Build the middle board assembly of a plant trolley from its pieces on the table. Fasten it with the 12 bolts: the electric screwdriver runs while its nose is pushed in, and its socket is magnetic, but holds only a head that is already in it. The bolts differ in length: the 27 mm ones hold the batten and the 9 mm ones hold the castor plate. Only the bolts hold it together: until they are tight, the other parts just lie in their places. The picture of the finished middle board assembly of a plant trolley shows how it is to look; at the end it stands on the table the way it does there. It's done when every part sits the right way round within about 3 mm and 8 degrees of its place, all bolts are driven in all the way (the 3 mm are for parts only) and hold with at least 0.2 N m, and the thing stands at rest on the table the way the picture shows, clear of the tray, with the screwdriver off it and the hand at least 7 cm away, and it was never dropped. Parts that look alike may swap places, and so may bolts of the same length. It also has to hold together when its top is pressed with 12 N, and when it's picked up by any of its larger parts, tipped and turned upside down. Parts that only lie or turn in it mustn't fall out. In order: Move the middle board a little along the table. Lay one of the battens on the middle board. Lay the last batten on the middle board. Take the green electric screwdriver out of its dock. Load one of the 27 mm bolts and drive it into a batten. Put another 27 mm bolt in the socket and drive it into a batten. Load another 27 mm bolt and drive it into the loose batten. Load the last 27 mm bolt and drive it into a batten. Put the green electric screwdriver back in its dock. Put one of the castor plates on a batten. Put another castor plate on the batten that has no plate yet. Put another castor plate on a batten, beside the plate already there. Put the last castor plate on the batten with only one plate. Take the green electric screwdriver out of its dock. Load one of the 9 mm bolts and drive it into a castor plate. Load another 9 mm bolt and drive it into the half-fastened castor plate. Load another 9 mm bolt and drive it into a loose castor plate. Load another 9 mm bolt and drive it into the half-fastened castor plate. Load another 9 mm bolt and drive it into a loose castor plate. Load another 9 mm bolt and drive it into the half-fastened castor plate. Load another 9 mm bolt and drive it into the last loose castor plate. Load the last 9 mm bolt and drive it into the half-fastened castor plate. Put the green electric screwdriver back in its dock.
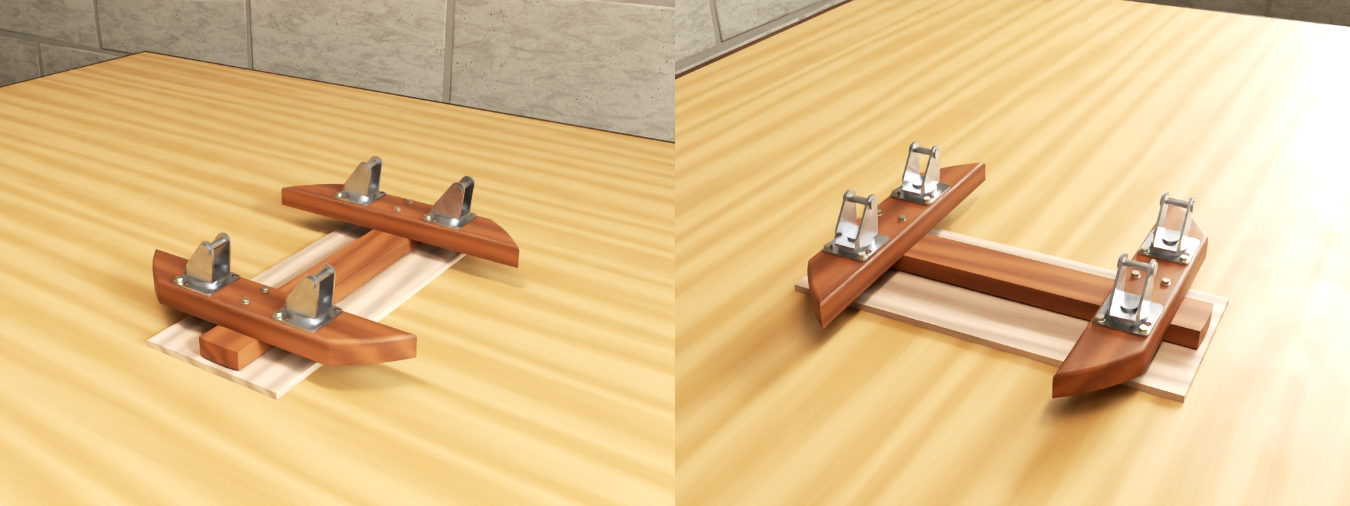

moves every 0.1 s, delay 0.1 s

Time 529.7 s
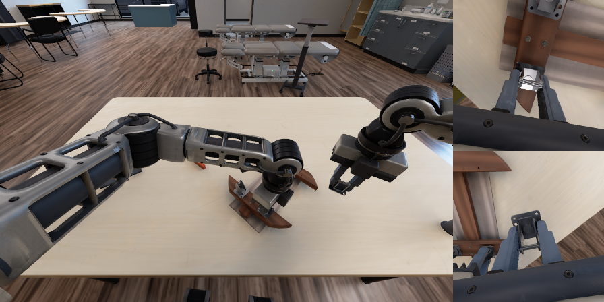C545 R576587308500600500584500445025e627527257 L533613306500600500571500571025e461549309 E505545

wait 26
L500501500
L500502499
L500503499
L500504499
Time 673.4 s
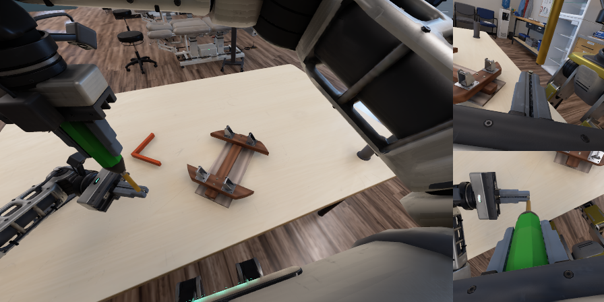C550 R449553291500600500600500507033e518506308 L450594293599500485485500401002e388574232 E485550

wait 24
R500500502
R501502503
R501504504
R501504504
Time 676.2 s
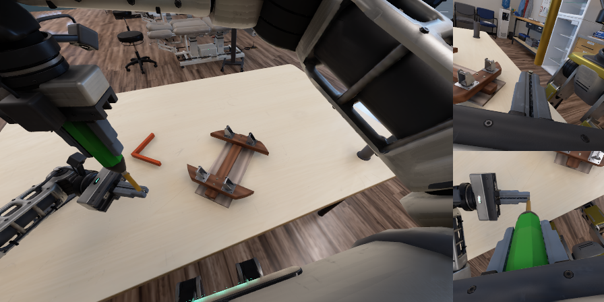C550 R449554292500600500600500507033e519507308 L450594293599500485485500401002e388574232 E485550

R501504503
R500503501
R500502500
R500501499
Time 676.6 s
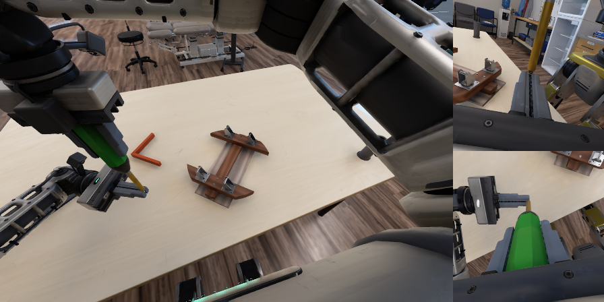C550 R449556293500600500600500507033e519508309 L450594293599500485485500401002e388574232 E485550

R500500500
hold
R500500499
hold
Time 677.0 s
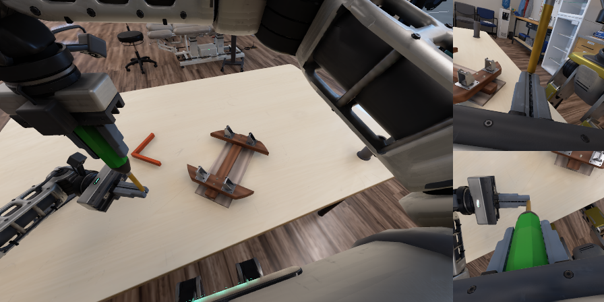C550 R449557293500600499600500507033e519508309 L450594293599500485485500401002e388574232 E485550

R501500499
R501501501500503500500
R501502501500511500500
R500503500500520500500
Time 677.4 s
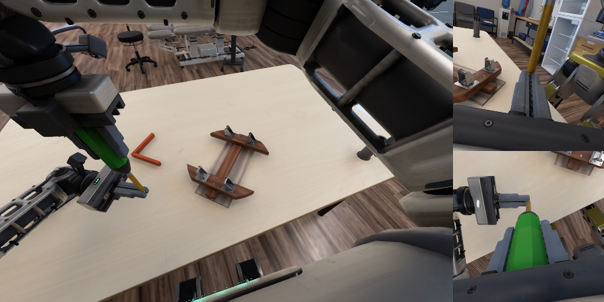C550 R449557293500600500600500504033e519508309 L450594293599500485485500401002e388574232 E485550

R500503499501525500500
R500503499500519500500
R500502500500493500500
R500502500500469500500
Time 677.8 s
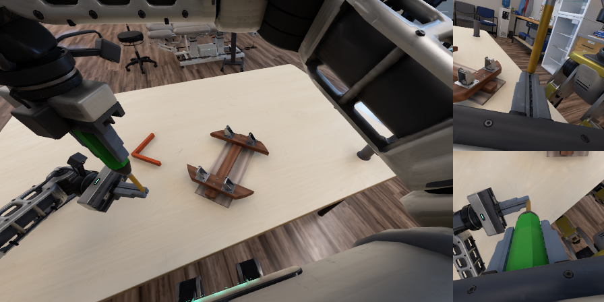C550 R449557293500600500597500476033e520507309 L450595293599501485485499401001e388574232 E485550

R500502500500459500500
R500502500500457500500
R500502500500457500500
R500502500500457500500
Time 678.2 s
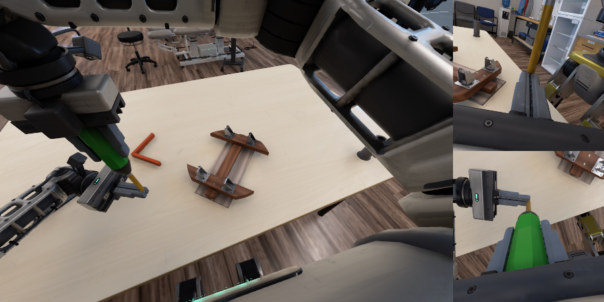C550 R449557293500600500594500535033e519510310 L450594293599501485485500401001e388574232 E485550

R500501500500457500500
R500501499500457500500
R500501499500457500500
R500501499500457500500
